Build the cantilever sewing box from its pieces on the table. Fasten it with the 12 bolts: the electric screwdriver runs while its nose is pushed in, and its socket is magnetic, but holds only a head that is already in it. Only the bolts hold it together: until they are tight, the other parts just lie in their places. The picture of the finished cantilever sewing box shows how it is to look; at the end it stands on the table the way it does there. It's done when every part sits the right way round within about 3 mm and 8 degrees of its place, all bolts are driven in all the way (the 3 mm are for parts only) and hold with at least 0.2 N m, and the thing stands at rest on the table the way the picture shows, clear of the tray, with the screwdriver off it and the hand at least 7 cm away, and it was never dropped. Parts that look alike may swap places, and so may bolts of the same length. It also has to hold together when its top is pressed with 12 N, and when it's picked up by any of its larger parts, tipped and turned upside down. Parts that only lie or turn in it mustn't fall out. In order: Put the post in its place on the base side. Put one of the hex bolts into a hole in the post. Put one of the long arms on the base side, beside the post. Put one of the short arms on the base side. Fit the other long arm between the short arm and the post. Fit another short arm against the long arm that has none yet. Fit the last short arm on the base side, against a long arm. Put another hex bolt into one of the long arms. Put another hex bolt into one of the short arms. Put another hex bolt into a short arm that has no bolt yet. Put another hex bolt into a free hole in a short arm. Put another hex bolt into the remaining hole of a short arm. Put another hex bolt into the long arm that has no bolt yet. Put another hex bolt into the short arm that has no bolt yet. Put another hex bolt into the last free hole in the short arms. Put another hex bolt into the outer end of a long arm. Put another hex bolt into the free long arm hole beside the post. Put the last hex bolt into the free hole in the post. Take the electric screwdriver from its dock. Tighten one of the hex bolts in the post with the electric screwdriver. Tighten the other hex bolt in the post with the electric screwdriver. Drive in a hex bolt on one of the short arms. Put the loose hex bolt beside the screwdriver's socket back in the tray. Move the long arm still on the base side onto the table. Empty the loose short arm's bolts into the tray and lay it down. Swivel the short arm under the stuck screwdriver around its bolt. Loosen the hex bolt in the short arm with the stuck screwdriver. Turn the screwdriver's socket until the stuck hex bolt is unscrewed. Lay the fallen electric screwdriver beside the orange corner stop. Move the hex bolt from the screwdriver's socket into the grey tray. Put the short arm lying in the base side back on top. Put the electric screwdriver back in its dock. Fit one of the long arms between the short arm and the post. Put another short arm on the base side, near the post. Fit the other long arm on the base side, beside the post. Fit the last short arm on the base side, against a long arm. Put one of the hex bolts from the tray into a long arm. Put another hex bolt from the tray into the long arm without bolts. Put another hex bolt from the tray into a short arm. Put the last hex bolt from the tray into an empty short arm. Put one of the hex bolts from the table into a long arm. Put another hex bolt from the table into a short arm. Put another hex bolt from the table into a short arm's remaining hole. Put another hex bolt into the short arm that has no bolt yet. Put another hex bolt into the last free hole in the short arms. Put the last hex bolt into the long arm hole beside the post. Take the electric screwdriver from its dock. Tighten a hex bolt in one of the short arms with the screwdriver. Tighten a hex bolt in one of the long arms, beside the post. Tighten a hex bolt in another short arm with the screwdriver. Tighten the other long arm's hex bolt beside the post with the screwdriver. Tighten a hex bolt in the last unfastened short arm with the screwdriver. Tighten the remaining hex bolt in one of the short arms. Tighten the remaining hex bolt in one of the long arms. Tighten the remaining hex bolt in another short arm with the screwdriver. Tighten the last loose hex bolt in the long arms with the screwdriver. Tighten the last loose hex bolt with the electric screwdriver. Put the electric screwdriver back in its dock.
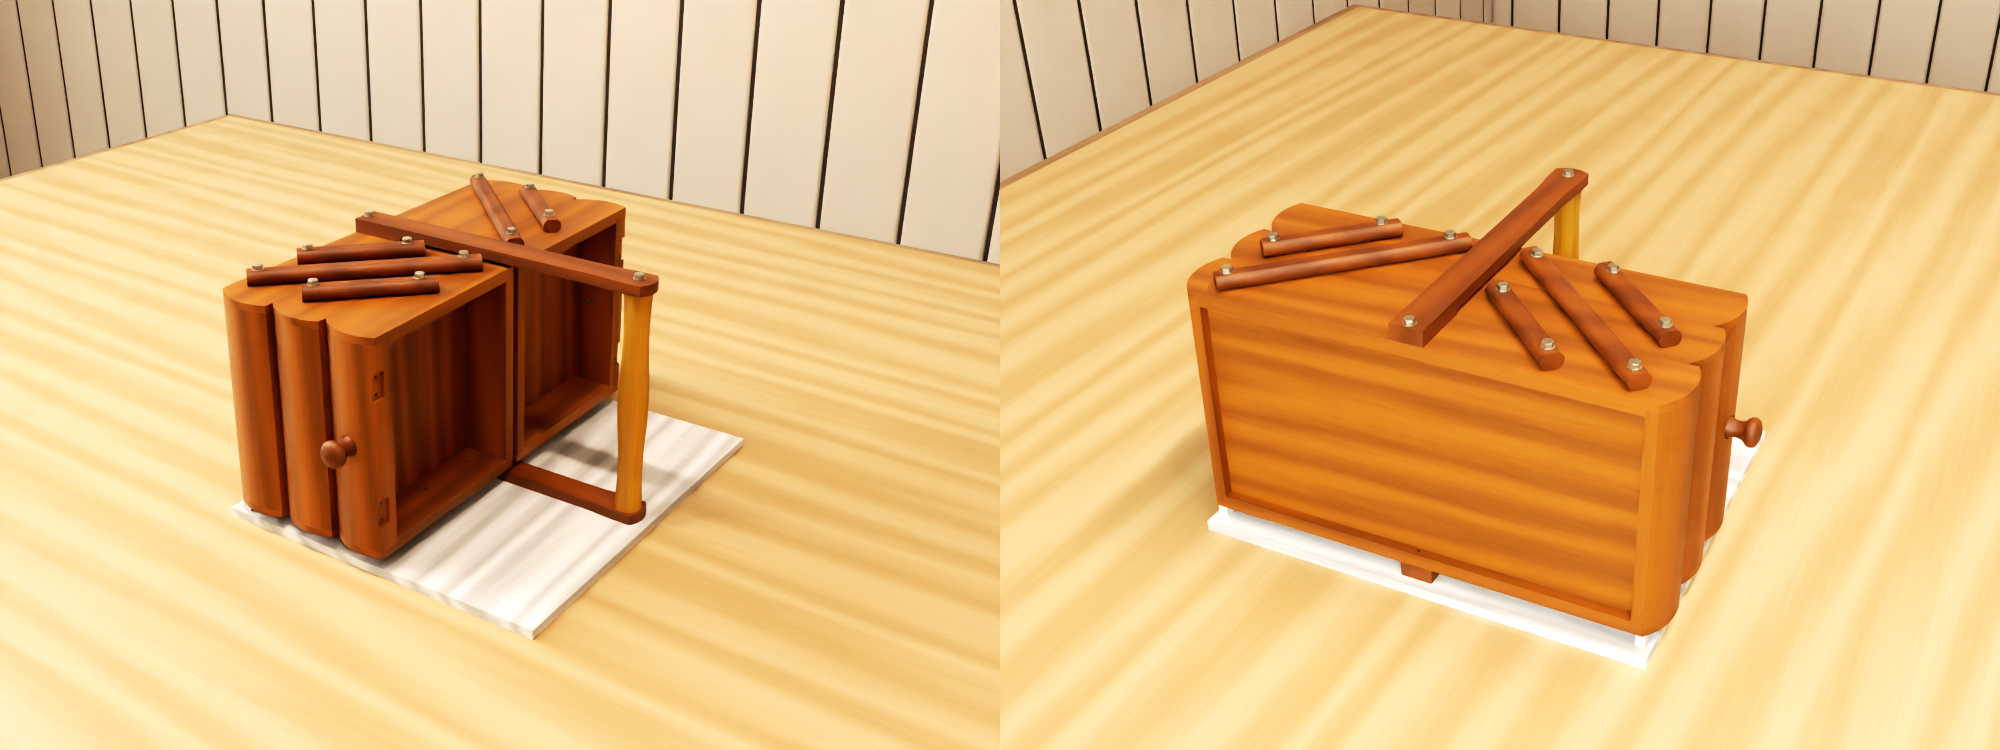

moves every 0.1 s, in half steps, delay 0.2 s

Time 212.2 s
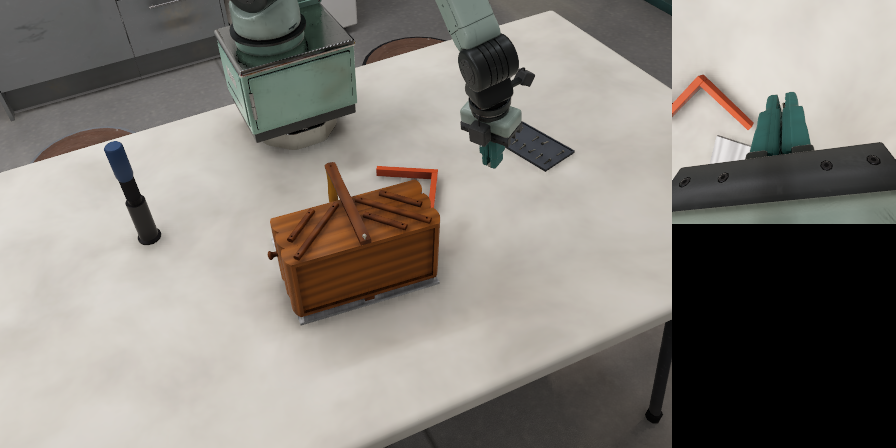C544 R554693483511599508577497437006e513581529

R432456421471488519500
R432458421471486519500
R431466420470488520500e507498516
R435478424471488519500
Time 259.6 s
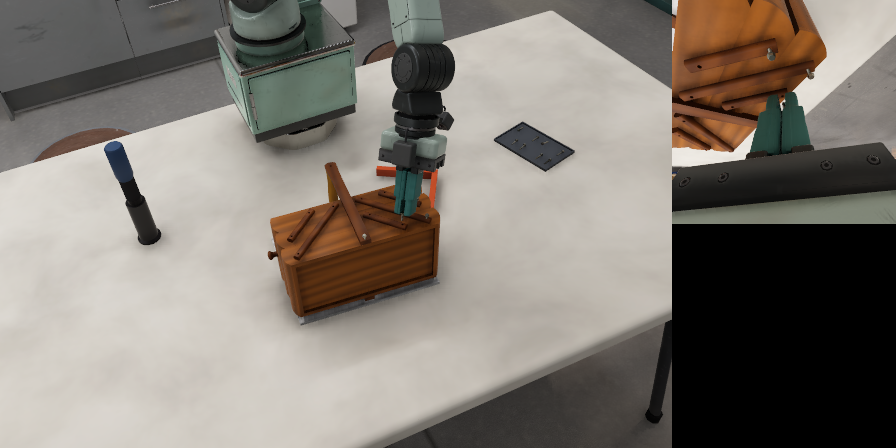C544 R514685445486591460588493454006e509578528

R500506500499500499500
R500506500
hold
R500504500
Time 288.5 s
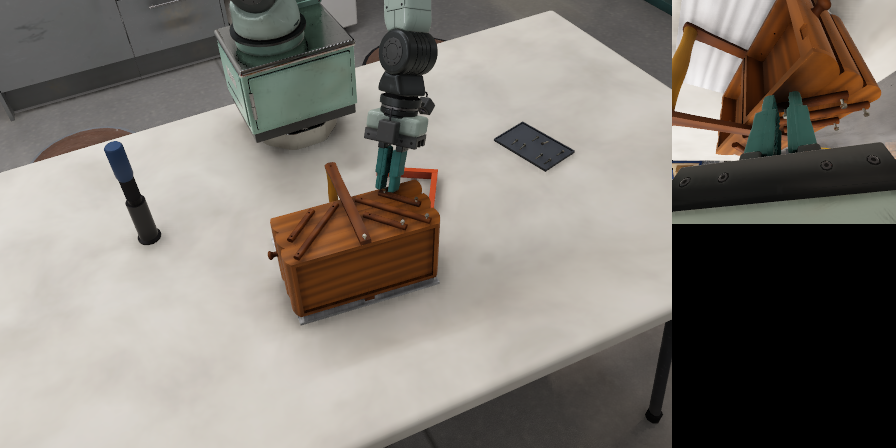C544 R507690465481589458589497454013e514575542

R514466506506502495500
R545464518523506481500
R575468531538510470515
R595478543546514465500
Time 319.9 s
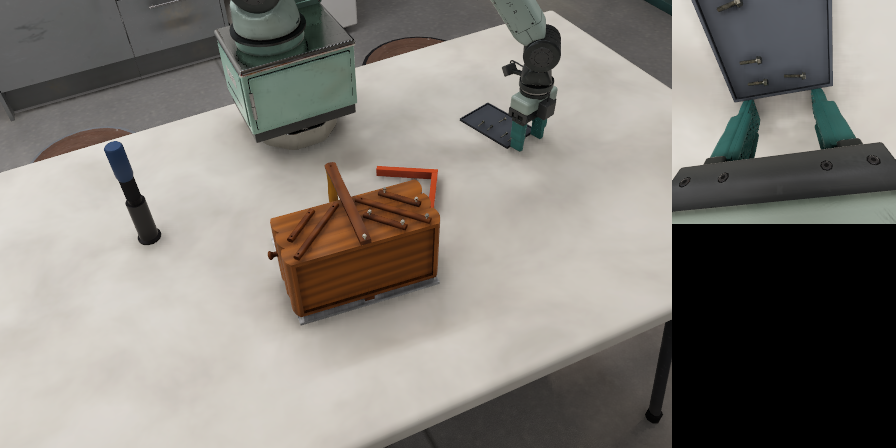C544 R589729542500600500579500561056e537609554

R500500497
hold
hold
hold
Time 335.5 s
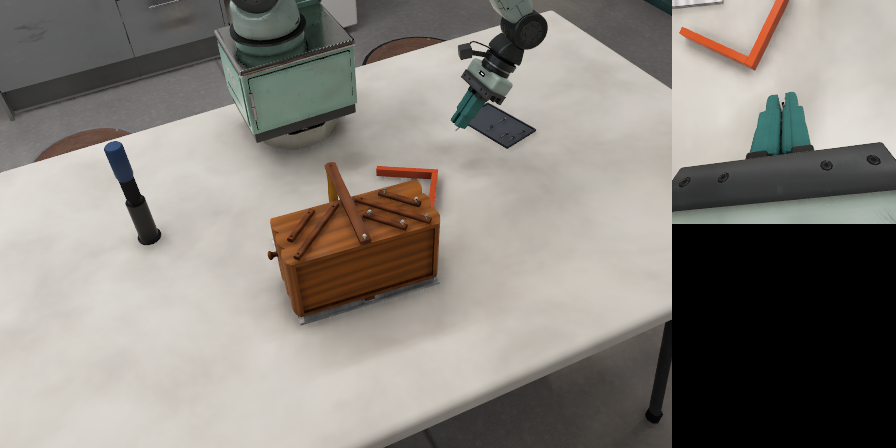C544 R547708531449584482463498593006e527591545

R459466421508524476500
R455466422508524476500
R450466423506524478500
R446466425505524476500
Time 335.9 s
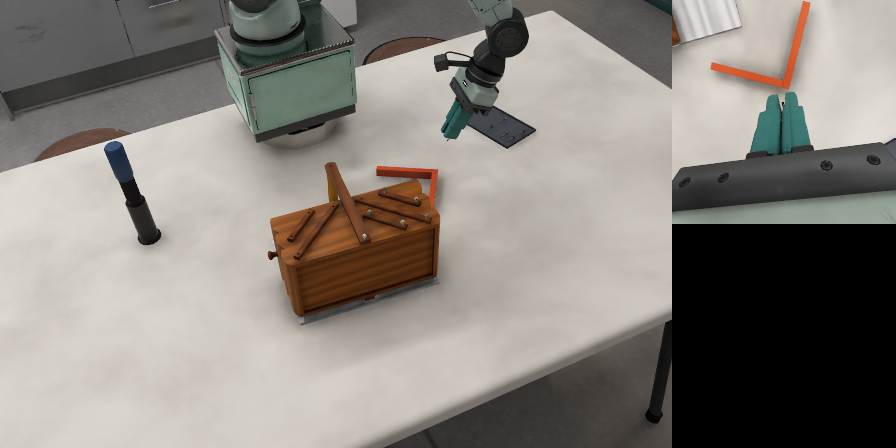C544 R539700513463593497481496598006e512579531

R442466429504524475500
R439466431502524476500
R436466434502522476500
R433466437499522476500
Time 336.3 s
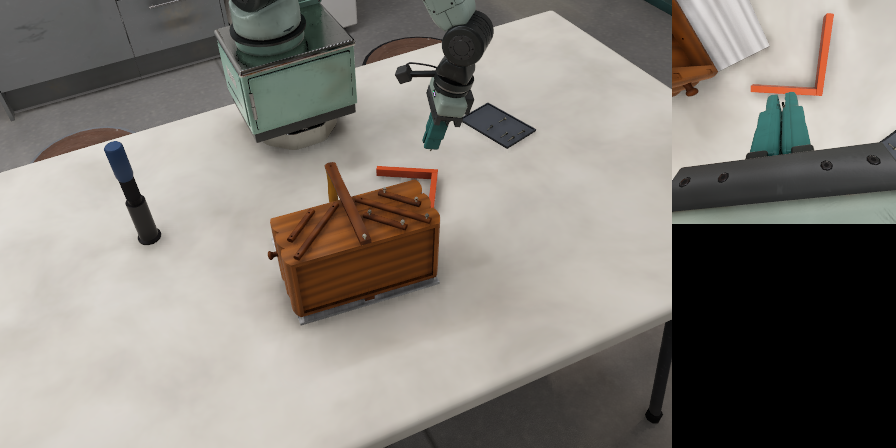C544 R527693497481598506498494600006e493570521

R430466440499524476500
R428466441499524476500
R428468447498524474500
R425470449497526473500
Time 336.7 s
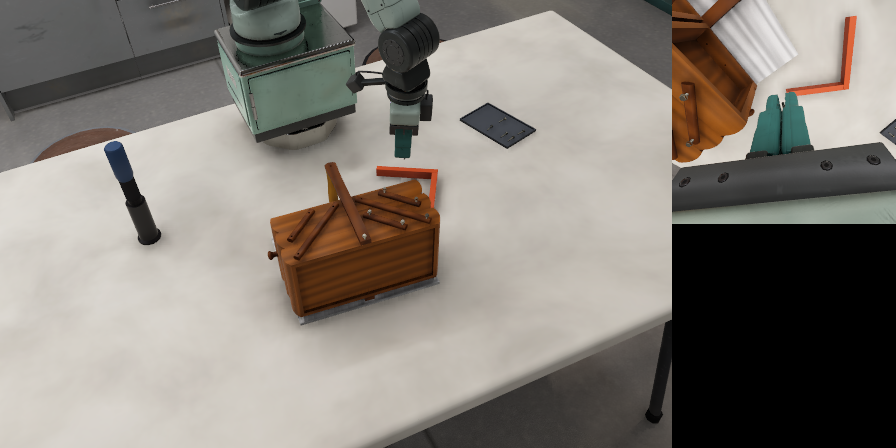C544 R512685483501600508515492599006e473563517

R421472445494526470500
R423480444492526471500
R427490440491526473500
R440504441491524476500
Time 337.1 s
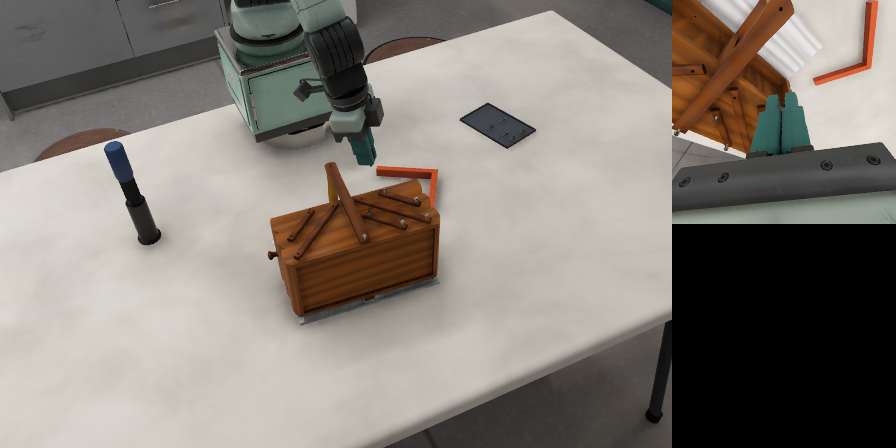C544 R495679471523597502532491594006e452560516

R451512447492520480500
R467518462493514487500
R485522481
R497520494
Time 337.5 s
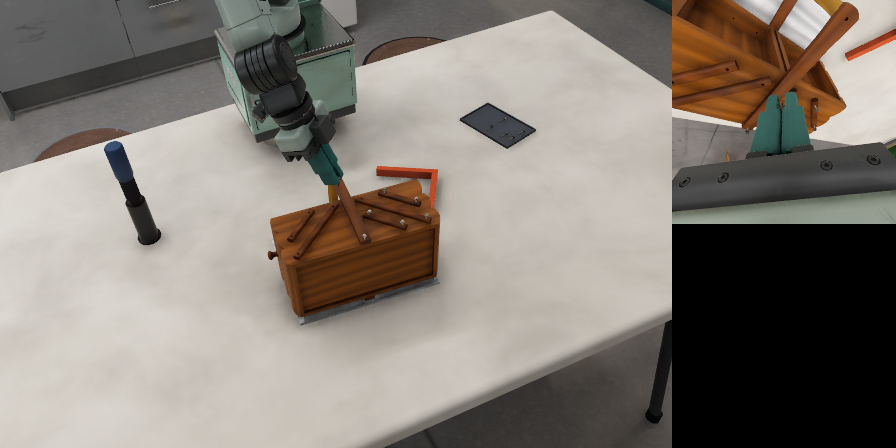C544 R483680459538592491545489589006e437565512

R500510500500500500500
hold
R500500500
hold
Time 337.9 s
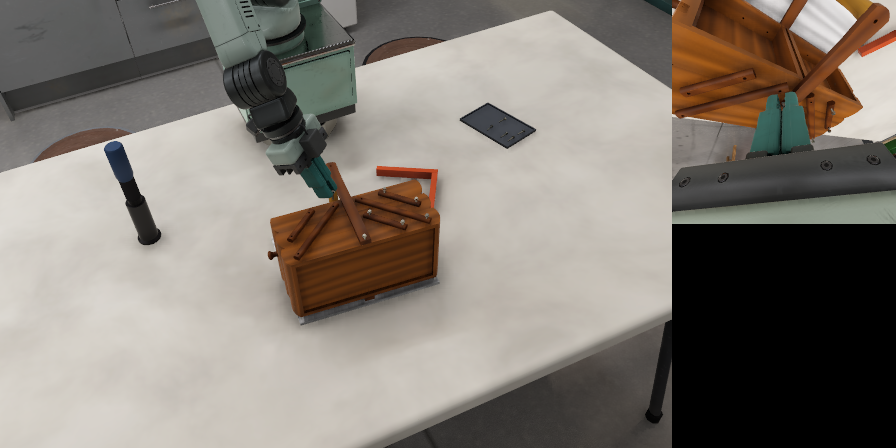C544 R482683457540591490546490588006e436567510

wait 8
R500502500
R500506500499500499500
R500510500497500497500
R497512500
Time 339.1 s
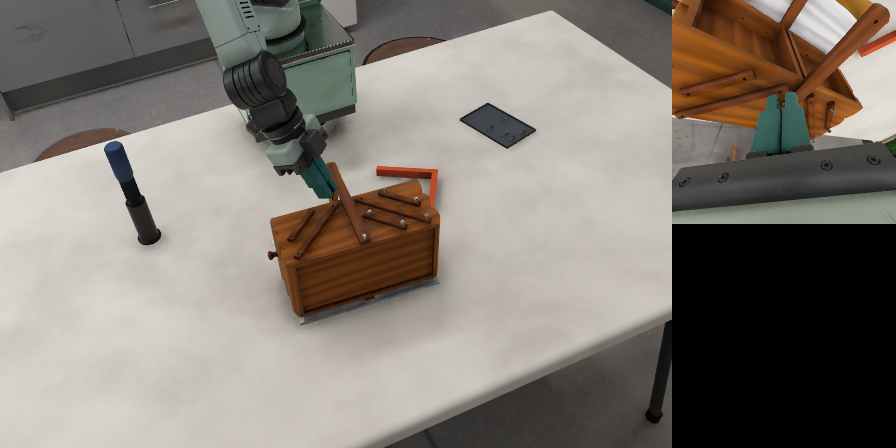C544 R482683457540591490546490588006e435567510

R497510500499500499500
R500510500499500499500
R500508500499500499500
R500506500
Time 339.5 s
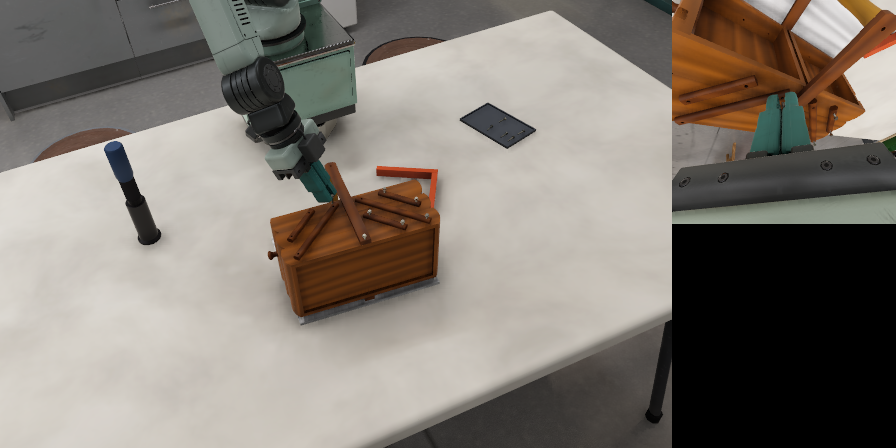C544 R482686457541590489546490588006e433569508

R500504500
R500504500
R500506500
hold
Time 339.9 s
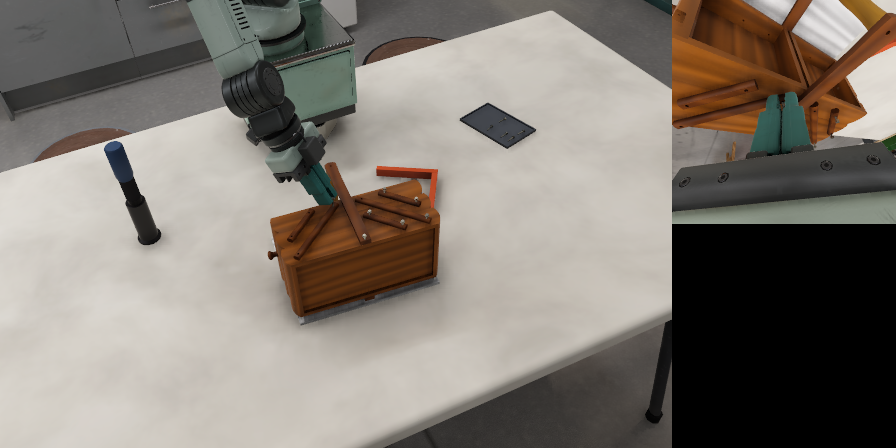C544 R482687457542590488546490588006e432570508

R500504500
R500504500
R500506500
hold
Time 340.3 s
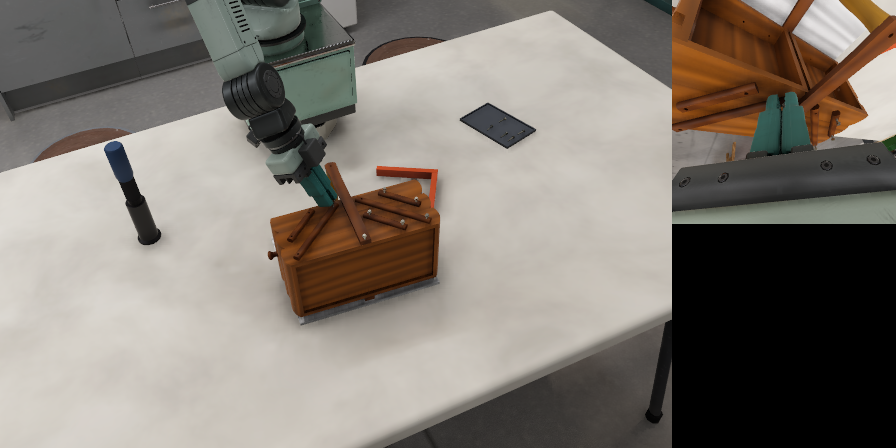C544 R482688457541590488546490588006e432570507

R500504500
R500504500
R500506500
hold
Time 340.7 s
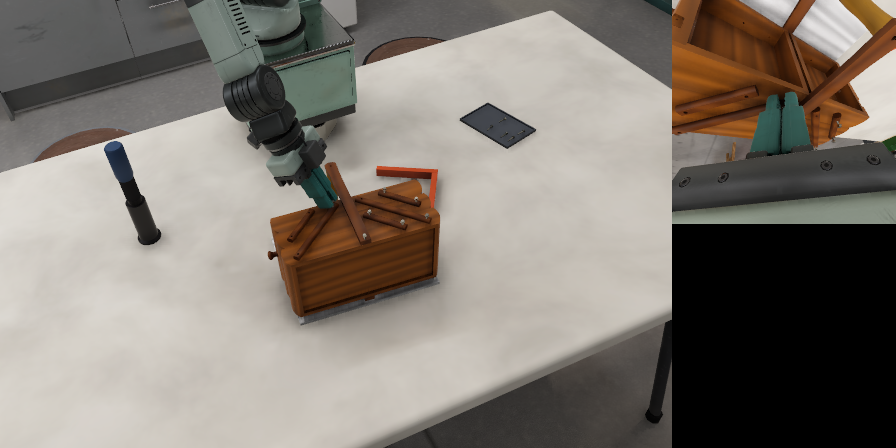C544 R482689457541590488546490588006e432571506

R500500500
hold
hold
hold
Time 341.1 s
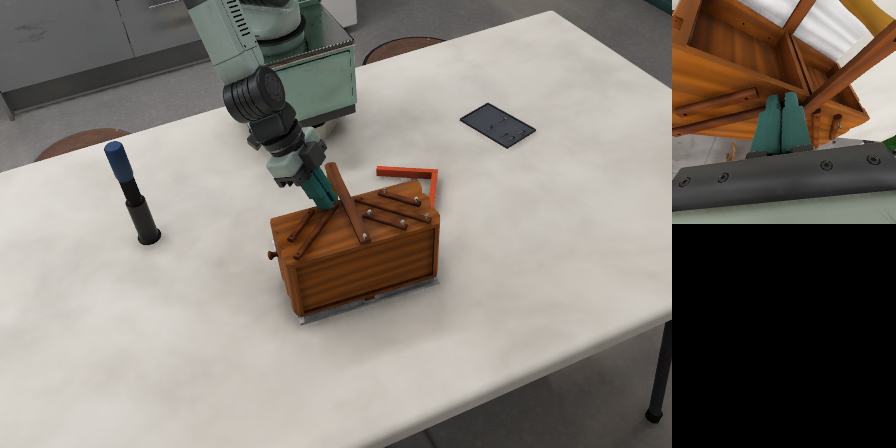C544 R482689457542590488546490588006e432571506

hold
hold
hold
hold
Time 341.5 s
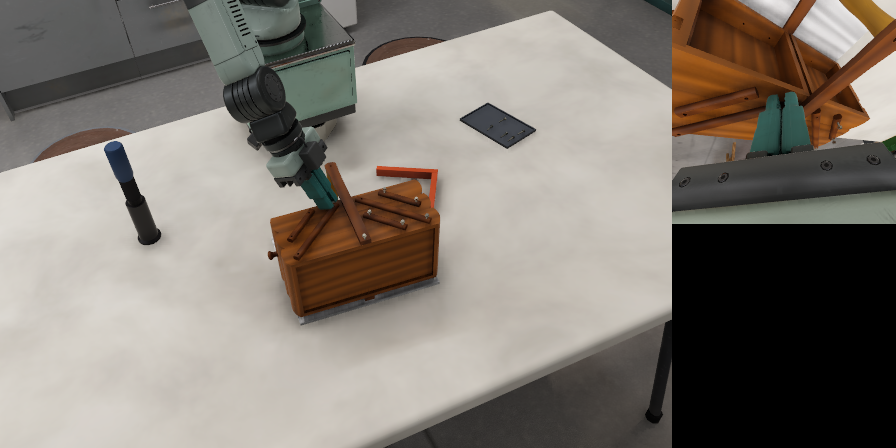C544 R482689457541590488546490588006e432571506

hold
hold
hold
hold
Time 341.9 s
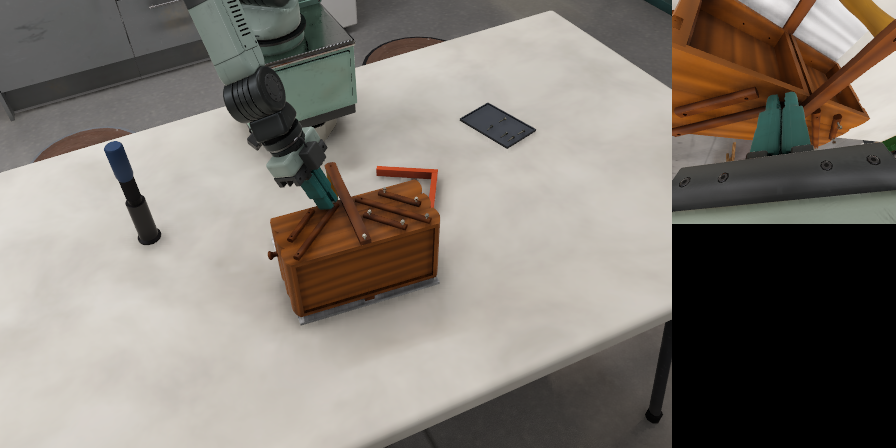C544 R482689457541590488546490588006e432571506

R500502503499500499500
R500502503496500498500
hold
hold
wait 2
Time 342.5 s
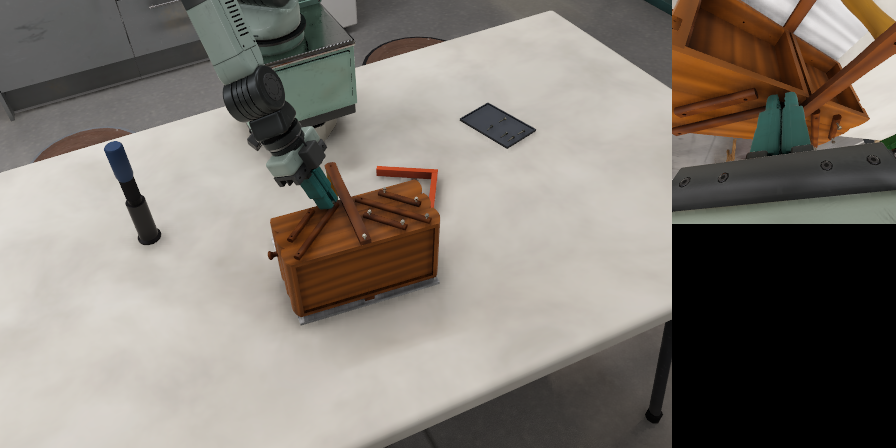C544 R482689457542590486546492588006e431571506

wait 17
R500502500500500500515
R500502500500500500507
hold
hold
hold
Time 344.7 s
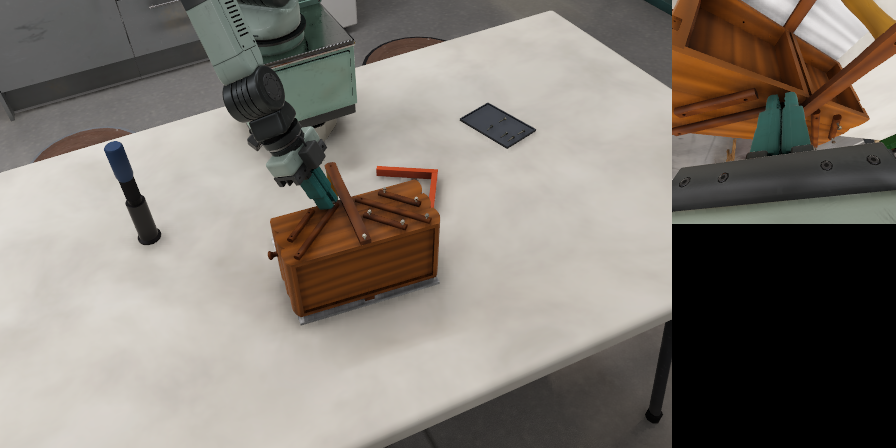C544 R482690458542590486546492588013e430572506

R500488500
R500472503
R514460517503494506500
R533456541508486514500
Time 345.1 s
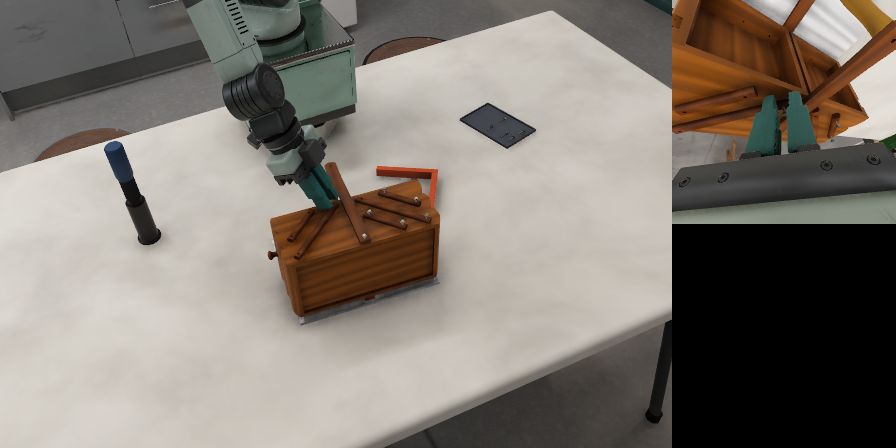C544 R482687458542590486546492588013e431570508

R555466556509480522500
R570480560509478527515
R579494558509476530500
R583502554509474530500
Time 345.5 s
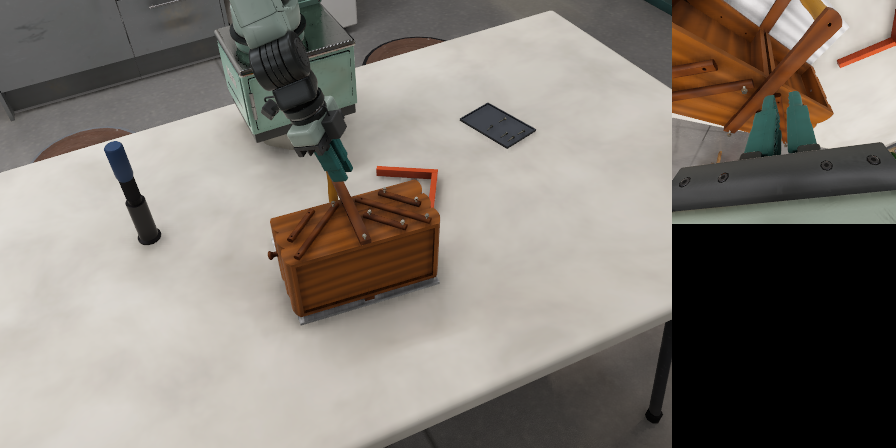C544 R493680469529596497535493593013e450561516

R583512557507474531500
R580518556506474530500
R579522561505474528500
R572528559502478526500
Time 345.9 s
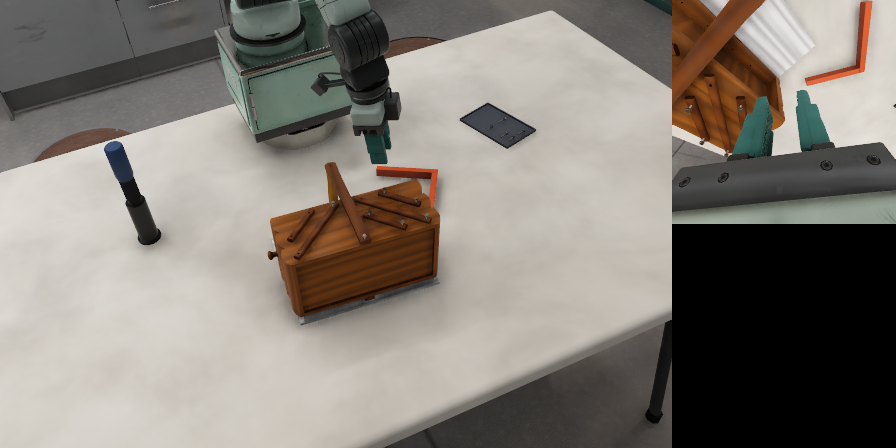C544 R511682481507600506517493598028e472562519

R570532563499478525500
R566534564499478525500
R561532569499478525500
R557532570499478525500
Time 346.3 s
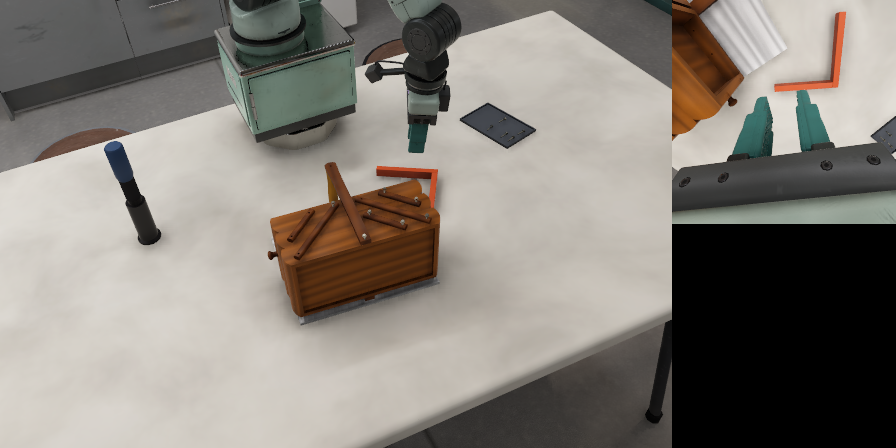C544 R526688495485599505501495600028e492568523

R558534574496478525500
R553534574495478524500
R547534577493476525500
R541534579493476525500
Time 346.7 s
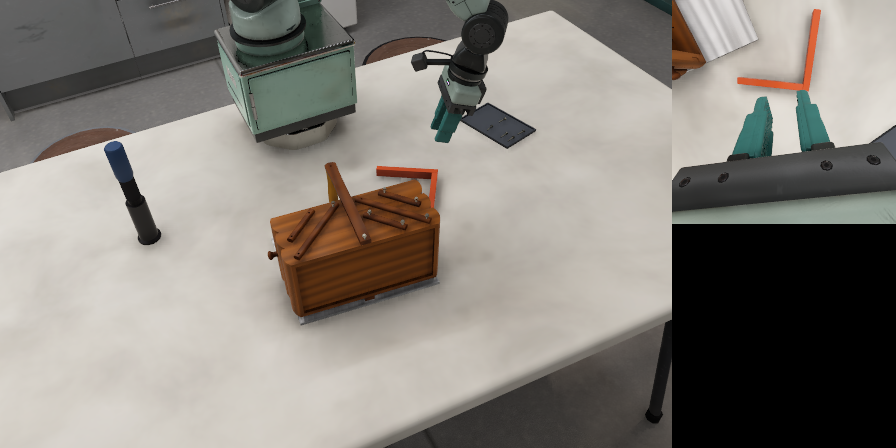C544 R538696511466594499485496599028e510577532

R538532582492476527500
R536532579491476525500
R538534579489476527500
R544536579489474527500
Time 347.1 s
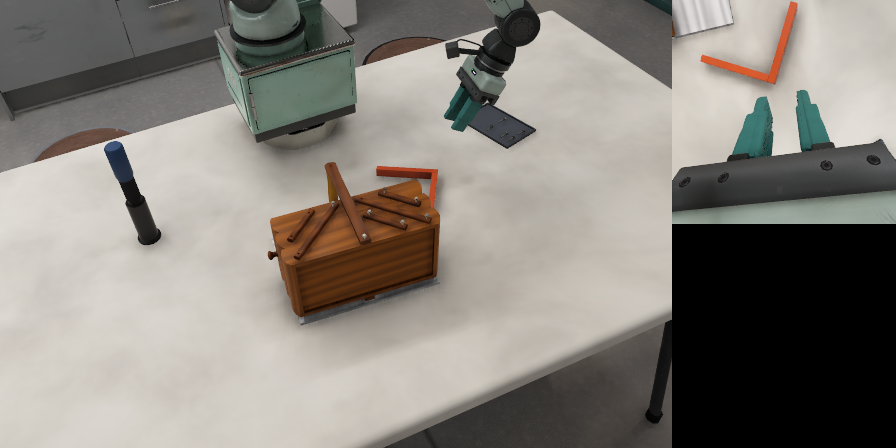C544 R546703529450585485468498595028e526589545

R551536575488474525500
R557534570485474525500
R559532566484474524500
R557530559485476519500
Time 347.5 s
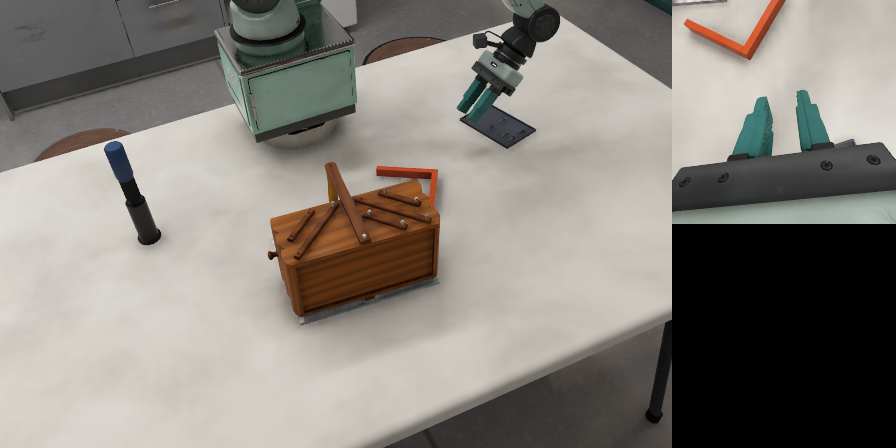C544 R557710546439571466450499587028e538609563

R549532550487480518500
R540534540488484514500
R523530522494490508500
R510526507
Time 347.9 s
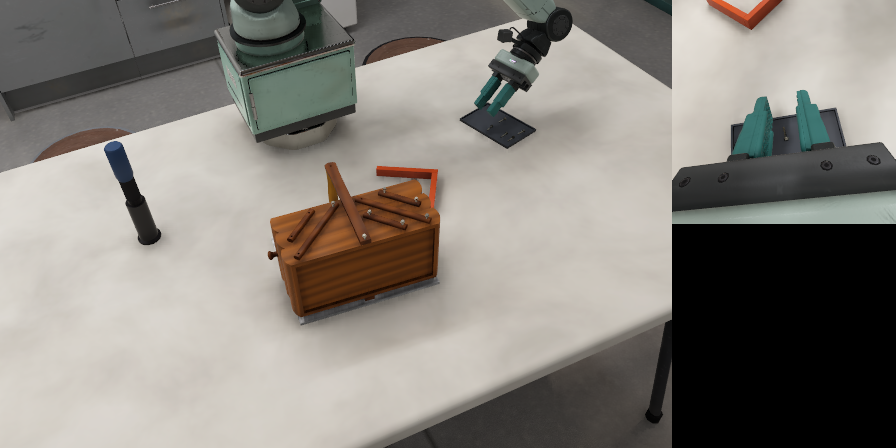C544 R568717557436558450438500578028e542632577

R503518500
R500510500
hold
hold
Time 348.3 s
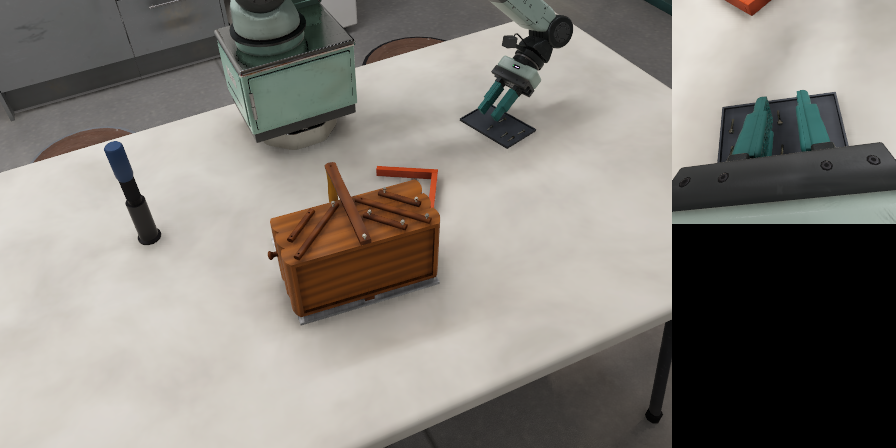C544 R569721558436557448436499577028e542639578

hold
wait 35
R503498497
R506494492500498500500
R506496489
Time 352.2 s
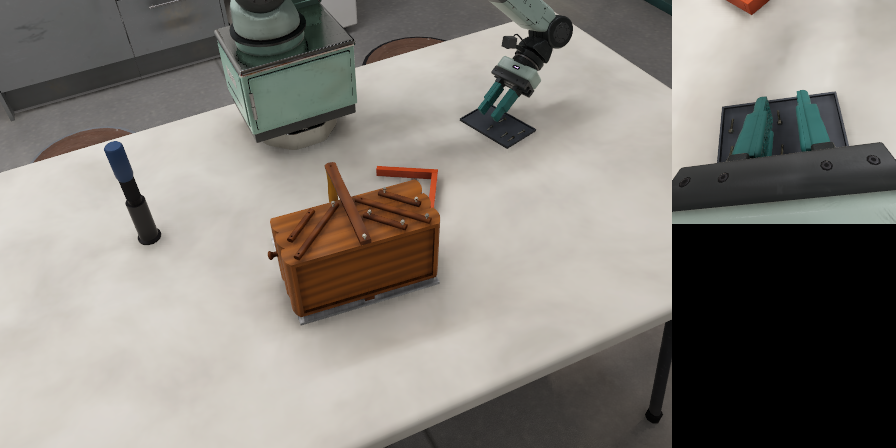C544 R569721558437557448436499577028e542639578

R507502490
R506504495
hold
hold
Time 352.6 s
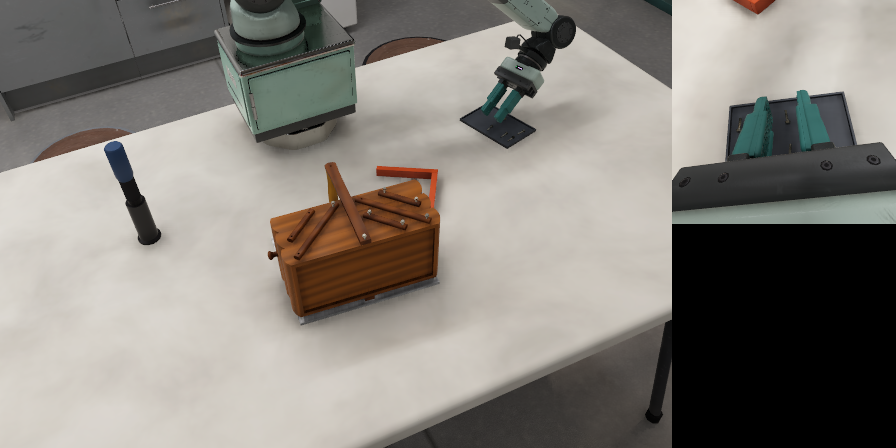C544 R571721556437558448436499577028e542640578

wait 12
R500500500500498500485
R499506499
R499514499
R500518500
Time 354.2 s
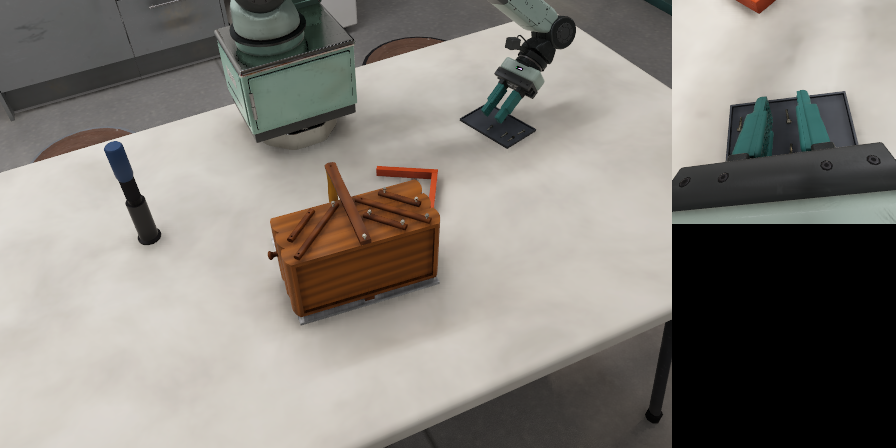C544 R571721556437557447435499576023e542640578

R500518500
R500516500500498500500
R500512500
R500508500
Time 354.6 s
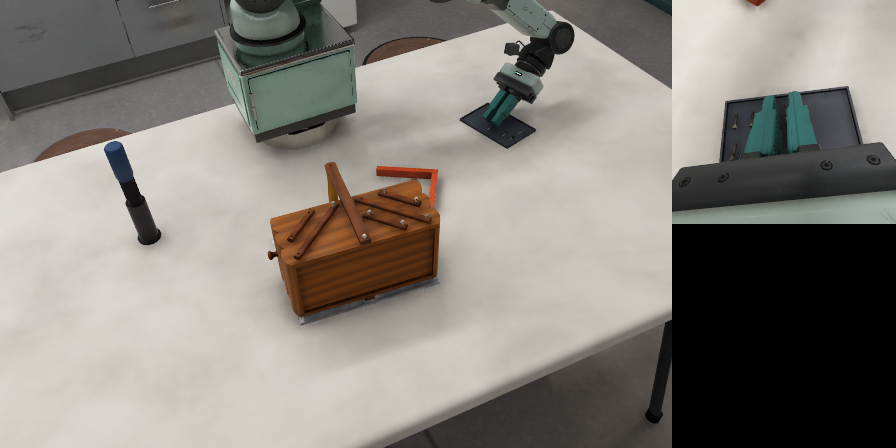C544 R570725556438557447435499576013e541644578

R500508500
hold
R499504501
hold
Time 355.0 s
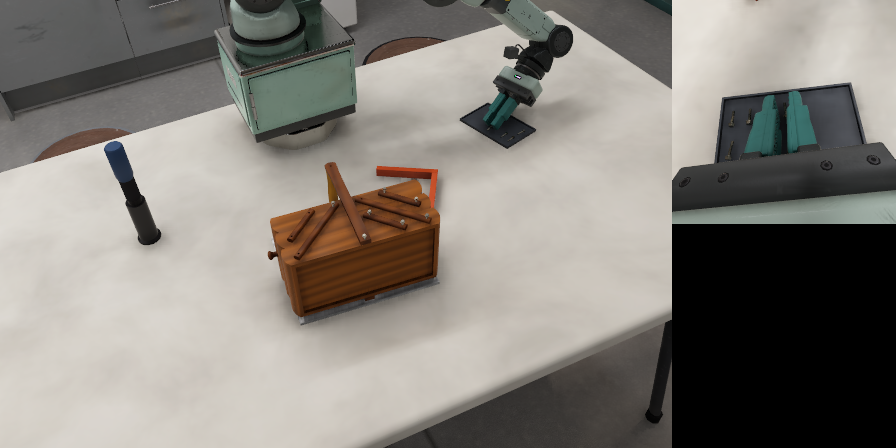C544 R570726556438557446434499576013e541646578

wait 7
R500504500500500500487
hold
hold
hold
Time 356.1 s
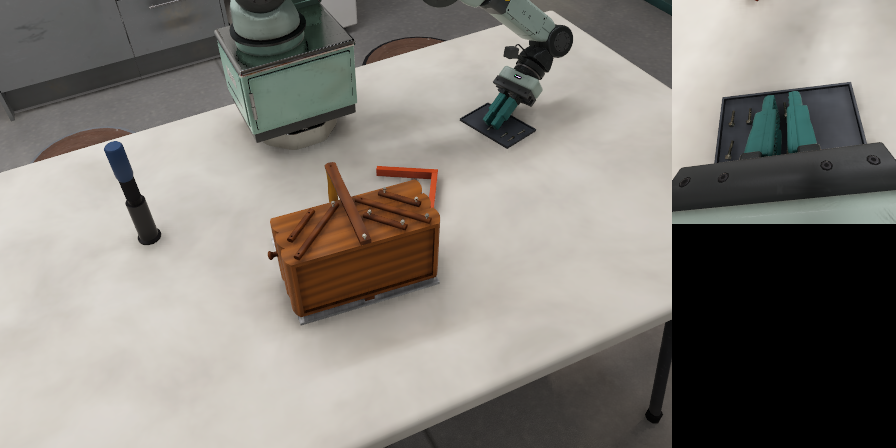C544 R571726556438557446434500576011e541646578

hold
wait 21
R497502500
R496488498
R492472494503502497500
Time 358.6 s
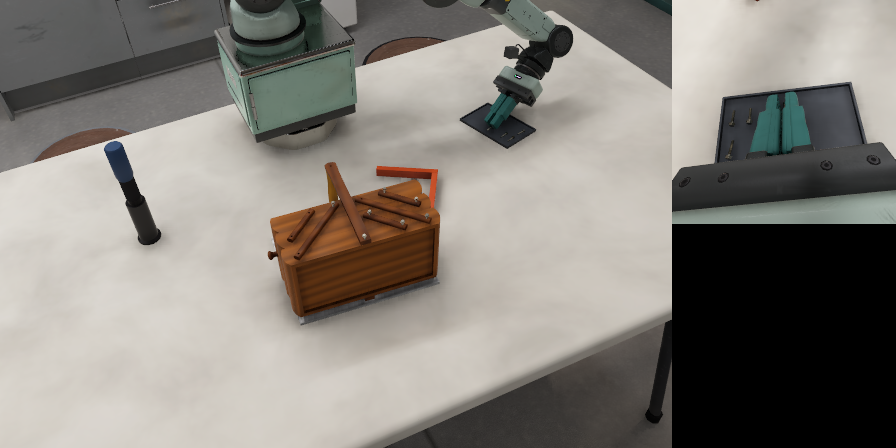C544 R570726556438557446434500575006e541646578

R475462477507510490500
R453462459512518486500
R440464447513520482500
R434464441513522479500
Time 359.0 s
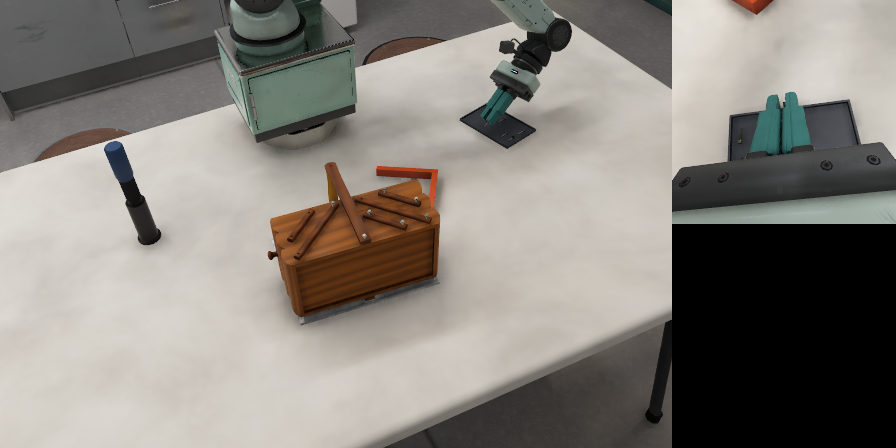C544 R565720551438563453439500580006e542627572

R438464440515524478500
R444464434515524478500
R450464429514524476500
R455462422511524476500
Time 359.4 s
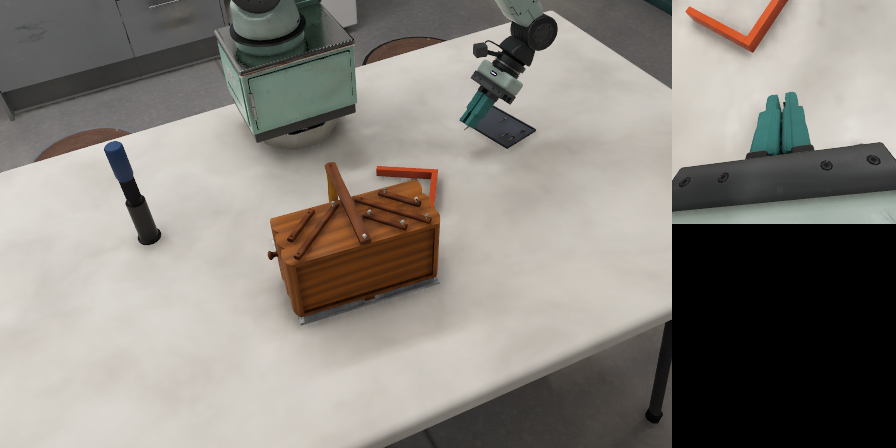C544 R551712537443577471454500589006e535602555

R460462422511524476500
R462464421511522476500
R459466424508522476500
R456466424506522478500
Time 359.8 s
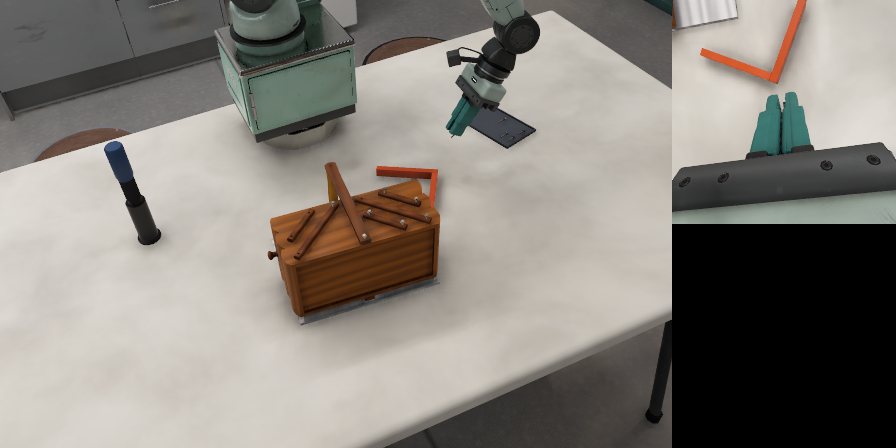C544 R542704520455589487471499596006e522586539

R452464422505520476500
R450466426504520477500
R444466426504520477500
R440468430504520477500
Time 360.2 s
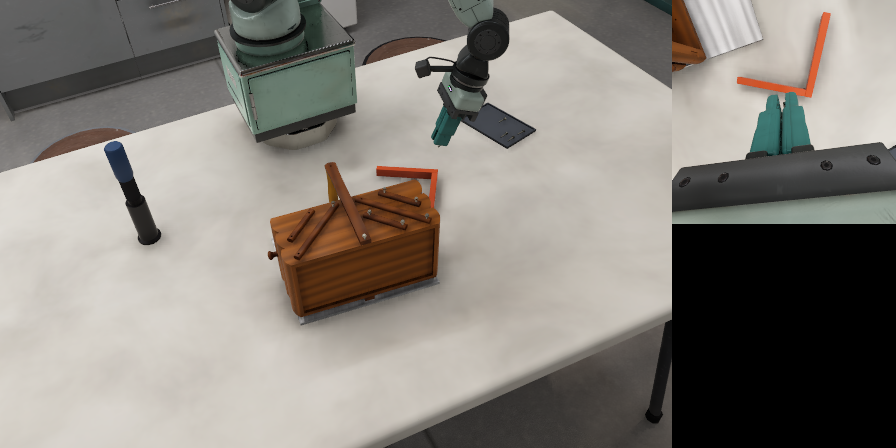C544 R532696503471596497486499599006e506575528

R437466433501520477500
R434464436501520477500
R434466441501520477500
R430466442499520476500
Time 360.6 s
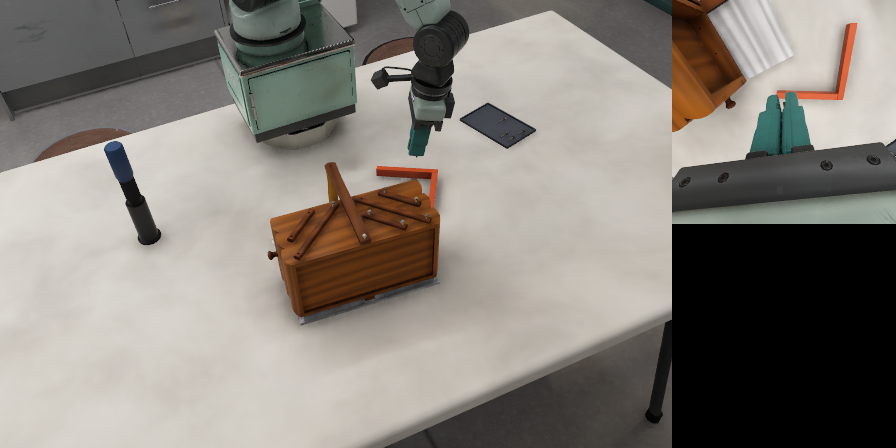C544 R519689488488599502501498600006e487567520

R427466448498520477500
R425468452498520477500
R421472453495522474500
R418476456494522473500
